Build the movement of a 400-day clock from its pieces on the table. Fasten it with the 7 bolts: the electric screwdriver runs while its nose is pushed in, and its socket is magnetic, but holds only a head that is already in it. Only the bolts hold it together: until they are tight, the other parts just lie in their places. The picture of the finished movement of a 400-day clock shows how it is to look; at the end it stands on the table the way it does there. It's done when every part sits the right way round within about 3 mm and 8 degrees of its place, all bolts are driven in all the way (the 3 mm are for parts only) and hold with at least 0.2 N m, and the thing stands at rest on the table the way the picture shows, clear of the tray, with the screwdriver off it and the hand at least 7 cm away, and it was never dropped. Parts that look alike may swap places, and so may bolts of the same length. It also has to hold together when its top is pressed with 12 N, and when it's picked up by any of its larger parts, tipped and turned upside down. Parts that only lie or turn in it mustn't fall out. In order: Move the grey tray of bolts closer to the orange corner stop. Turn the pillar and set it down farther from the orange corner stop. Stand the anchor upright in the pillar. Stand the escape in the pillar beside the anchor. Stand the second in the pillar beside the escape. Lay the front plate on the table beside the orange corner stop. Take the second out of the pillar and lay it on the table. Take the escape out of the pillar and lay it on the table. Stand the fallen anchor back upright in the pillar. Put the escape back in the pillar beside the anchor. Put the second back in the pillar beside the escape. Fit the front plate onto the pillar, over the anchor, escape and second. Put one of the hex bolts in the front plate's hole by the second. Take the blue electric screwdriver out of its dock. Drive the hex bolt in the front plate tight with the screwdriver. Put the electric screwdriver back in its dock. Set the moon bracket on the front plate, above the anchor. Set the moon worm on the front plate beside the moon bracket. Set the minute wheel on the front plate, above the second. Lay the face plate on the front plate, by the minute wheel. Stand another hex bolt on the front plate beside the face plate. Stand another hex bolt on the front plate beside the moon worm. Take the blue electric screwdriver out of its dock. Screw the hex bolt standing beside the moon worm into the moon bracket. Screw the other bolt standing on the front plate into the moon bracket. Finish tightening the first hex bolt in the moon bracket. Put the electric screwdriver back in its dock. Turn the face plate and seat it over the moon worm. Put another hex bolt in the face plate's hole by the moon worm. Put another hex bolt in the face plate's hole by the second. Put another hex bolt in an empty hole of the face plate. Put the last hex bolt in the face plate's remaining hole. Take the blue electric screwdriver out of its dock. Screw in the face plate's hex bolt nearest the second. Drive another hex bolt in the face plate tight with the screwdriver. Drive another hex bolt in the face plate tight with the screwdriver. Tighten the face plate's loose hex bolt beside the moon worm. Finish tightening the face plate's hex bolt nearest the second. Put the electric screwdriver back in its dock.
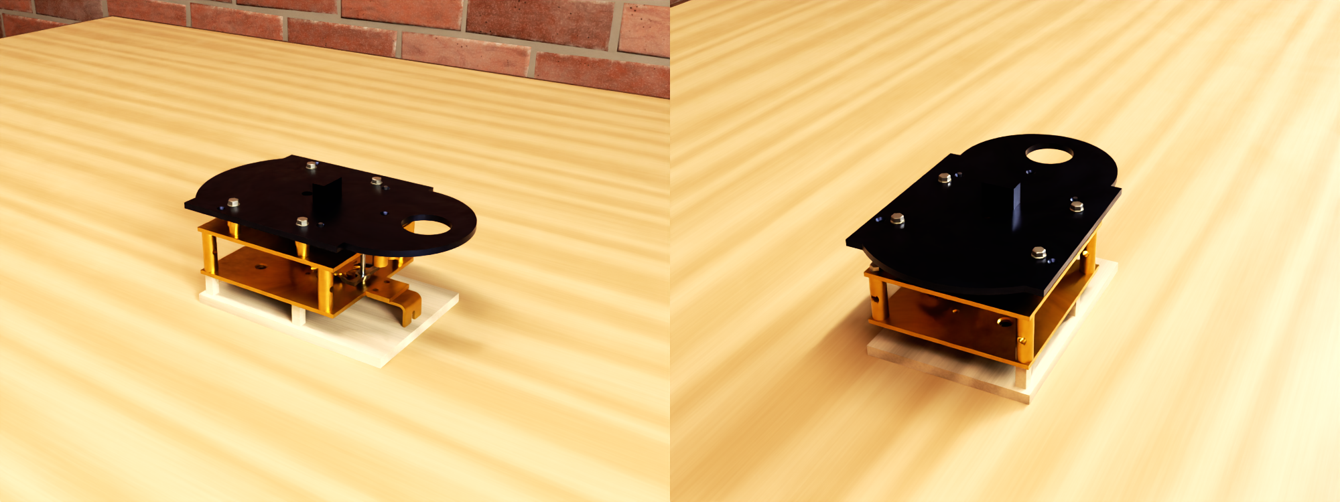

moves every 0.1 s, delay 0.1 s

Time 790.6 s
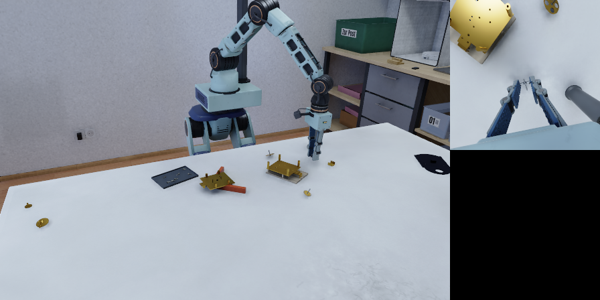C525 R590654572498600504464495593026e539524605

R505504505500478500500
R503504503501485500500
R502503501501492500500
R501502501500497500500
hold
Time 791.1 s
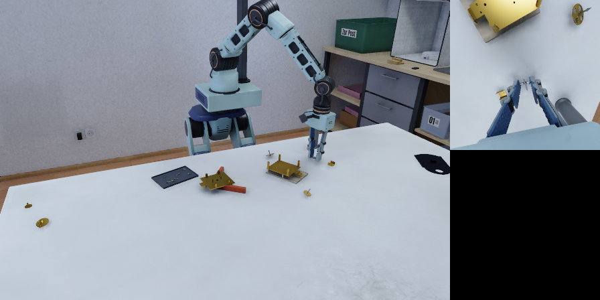C525 R592656574496600504437495577026e539526603

hold
hold
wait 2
R500502499
R500503499
R500503500
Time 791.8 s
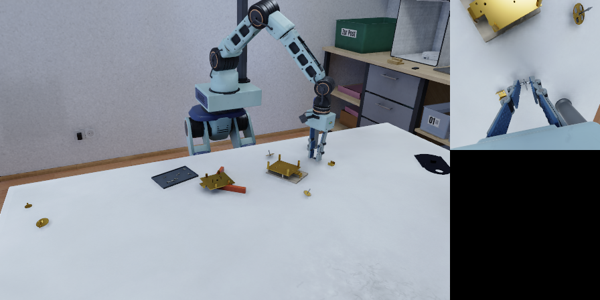C525 R592656574496600503437495577026e539527603

R500503500
R500504500
R500504500
R500500500
hold
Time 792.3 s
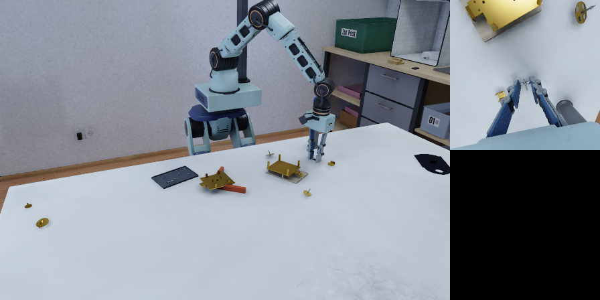C525 R592657574496600503437495577026e540527602

hold
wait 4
R500500500500500500515
R500500500500500500505
hold
hold
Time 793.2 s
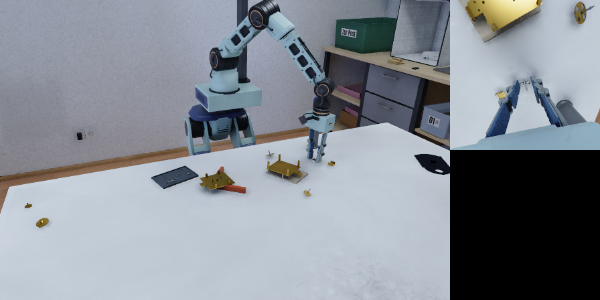C525 R592657574496600503437495577035e540527602

hold
hold
R500500500500500500506
hold
hold
hold
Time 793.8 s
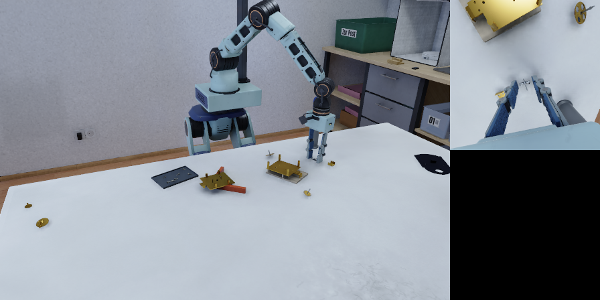C525 R592657574496600503437495577038e540527602

hold
R501499500
R501496500
R501492500
R500489500
R499487500
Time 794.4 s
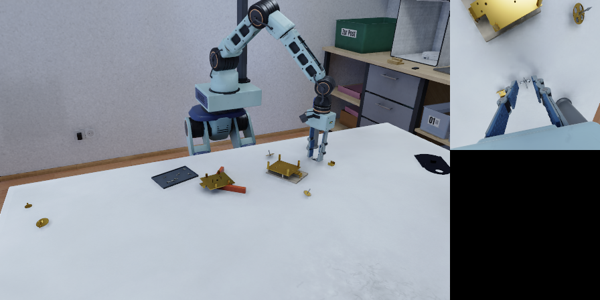C525 R592655574496600503437495577037e539526603

R500488500
R500491500
R501494500
hold
hold
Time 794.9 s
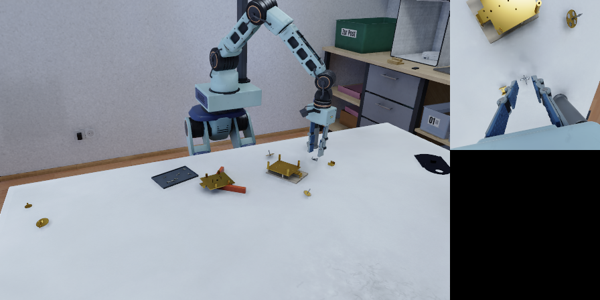C525 R592650574496600503437495577037e537523604

hold
R500500500
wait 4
R500500500499500501476
R501500501498500503500
R503501503495499506500
R504502504491499510500
R506503506488499515500
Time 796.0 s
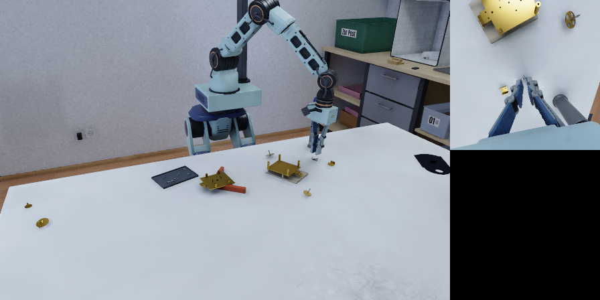C525 R592650574492600500436495577013e541523607

R508503507484499519500
R510504507481499522500
R510504508480499522500
R509505508480499523500
R509505507480499523500
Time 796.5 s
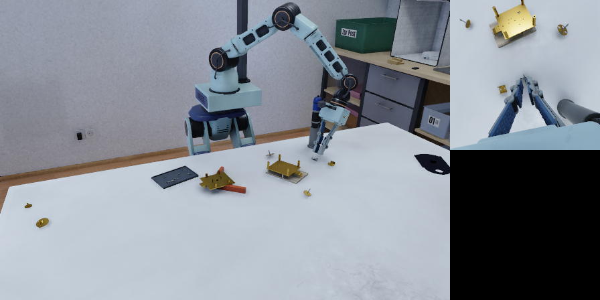C525 R597652578463589475437495577013e566533623

R508506507481499522500
R506505506484499519500
R505505505487499516500
R503504503491499511500
R501502502494499507500
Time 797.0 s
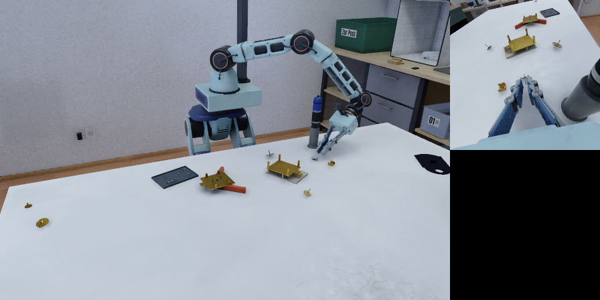C525 R602654582433554449437496578013e585560638

hold
R500501500
hold
hold
hold
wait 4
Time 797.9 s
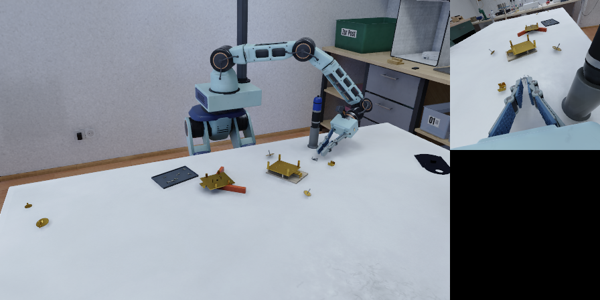C525 R602655583430547446437496578013e587566640

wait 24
R499500500
R498501498
R496502496
R492503494
R491503493501499500500
R492504493
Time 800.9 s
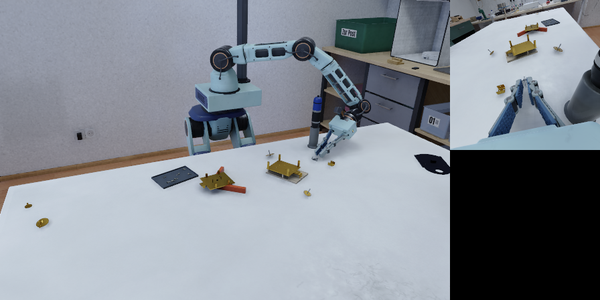C525 R600656581430547446437496577013e587565639

R494504495
R496503497
R497502498
hold
R500500499
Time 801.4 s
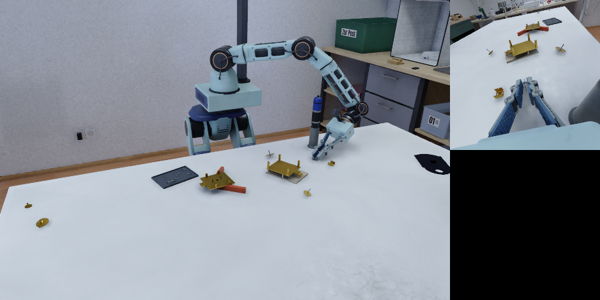C525 R597658579431547445436496577013e586564637

hold
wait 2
R500502500
R500504500
R500504500
R500500500
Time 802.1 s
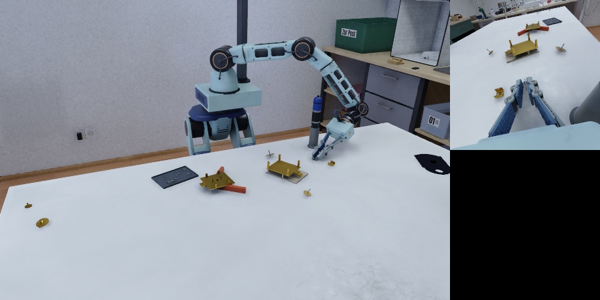C525 R597658578431547445436496577013e586565637

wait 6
R500501500
hold
hold
hold
hold
hold
R500501500500500500487
hold
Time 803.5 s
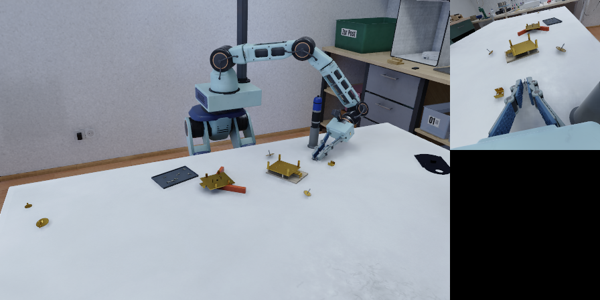C525 R597658578431547445436496577013e586564637

hold
hold
hold
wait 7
R500497500
R500494500
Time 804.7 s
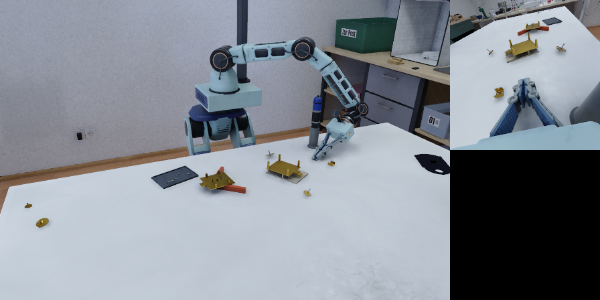C525 R597658578431547445436496577002e586565637

R500489500
R500485500
R500485500
R500489500
R501493500
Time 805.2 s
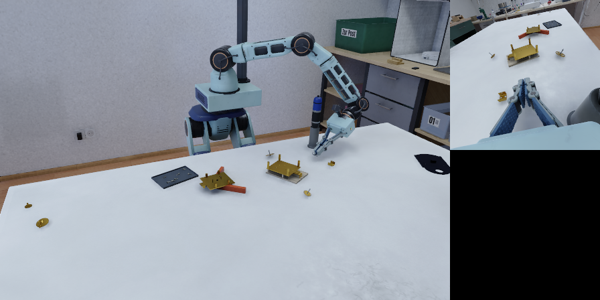C525 R597652578431547445436496577002e585559638

R500498500
hold
hold
hold
hold
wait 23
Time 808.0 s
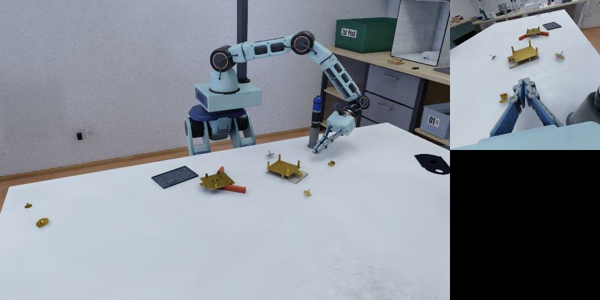C525 R597651578431547445436496577002e585558638

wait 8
R500499499
R501497496499500498500
R502494490498501494500
R504489481497503489500
R506485471496504485500
R508483463495505480500
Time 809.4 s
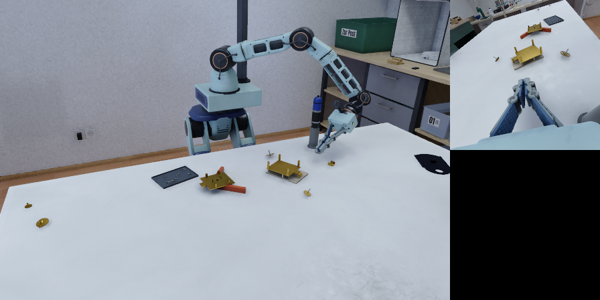C525 R599647572435553445439506579002e583554636

R508482458494506475500
R506482455494508472500
R504484456494510470500
R500485457495512467500
R494487462496513466500
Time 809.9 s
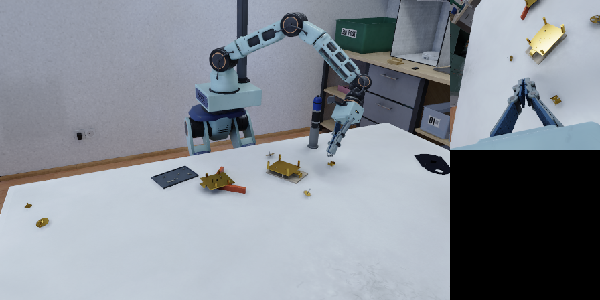C525 R602638549458574447464540584002e572539627

R487489467497515464500
R481492476499516464500
R474496487501516465500
R467499496503516465500
R462503505506516466500
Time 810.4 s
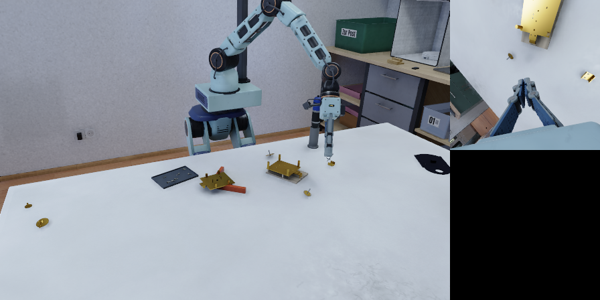C525 R593635536494587451515550585002e552520621

R460506511507515469500
R460509514508514472500
R462511516508512475500
R464515516508510478500
R471518515507508482500
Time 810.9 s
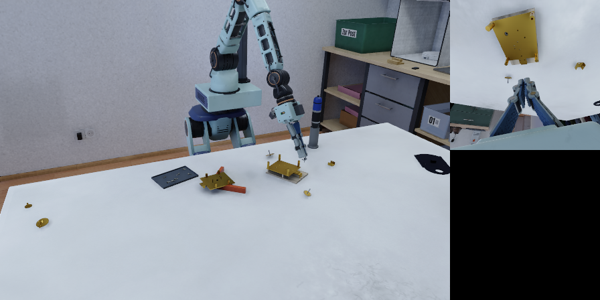C525 R570639543533584457562515577002e525508615

R480519511506505488500e466510480
R488518508504503493500
R495514504502501497500
R498510501
R500505499
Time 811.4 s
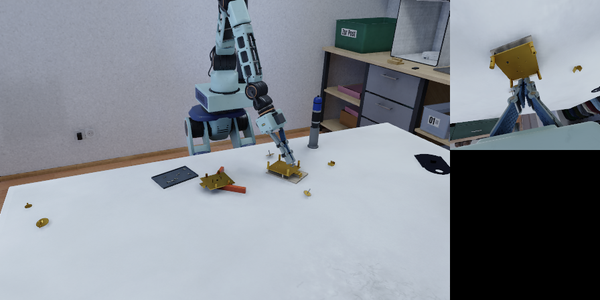C525 R562647547544581461569498573002e510512606

hold
hold
hold
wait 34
R500501500
R500502501
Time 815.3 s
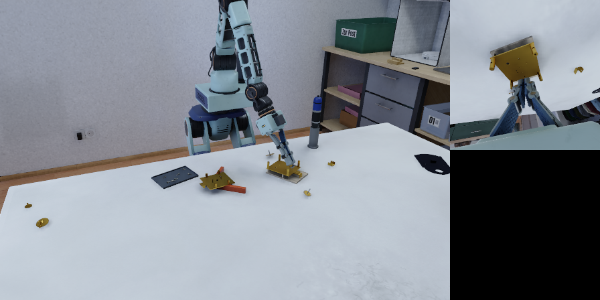C525 R562648547544581461568498573002e510513605

R501503501
R501503501
hold
hold
hold
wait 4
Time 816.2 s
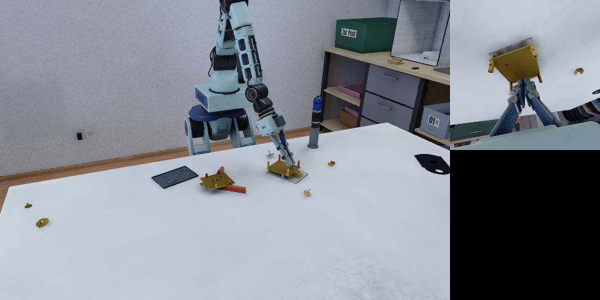C525 R562649547544581461569498573002e511514604

R500500500500500501500
hold
hold
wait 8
R500500500500501500500
hold
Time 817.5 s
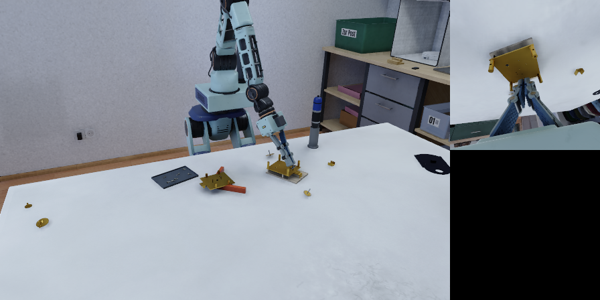C525 R562649547543581461569499573002e512514605

hold
R500500500
hold
R500501500
R500503500e498504499
R500504500
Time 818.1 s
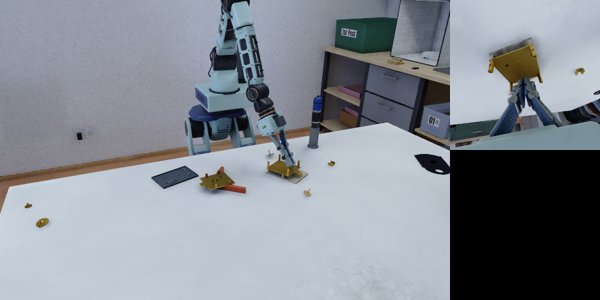C525 R562650547543581461569499572002e513514605

hold
hold
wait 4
R500501500
R500503500
R500504500e500504502
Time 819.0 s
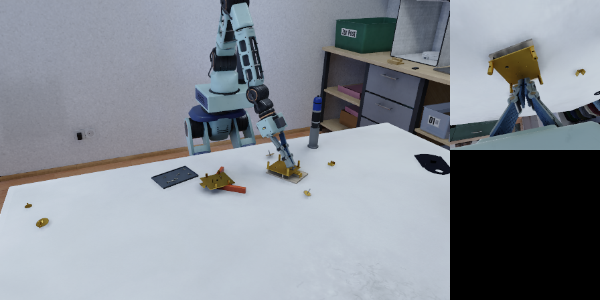C525 R562651547543581460569499572002e512515604

hold
hold
hold
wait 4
R500501500
R500502500
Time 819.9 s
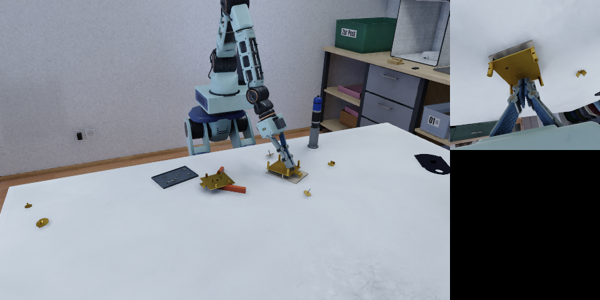C525 R562652547543581461569499572002e512516605

hold
hold
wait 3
R500500500500500500514
hold
R500500500500500500505
